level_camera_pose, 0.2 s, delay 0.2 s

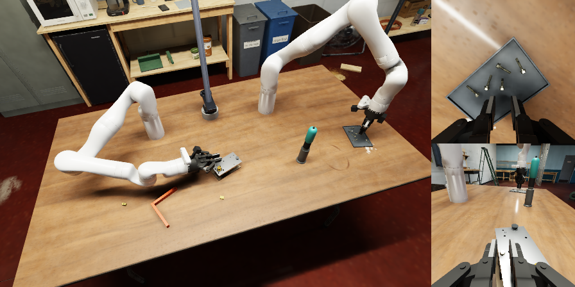R -45 839 627, 89 22 40, 41 -3 -91, 17. L 708 873 807, 0 100 0, 63 0 77, 22. Camera 923, -4 76 65, 100 5 0
R489710407589522540541497409017 L677718452500600500563500577022

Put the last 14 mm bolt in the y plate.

R482703404
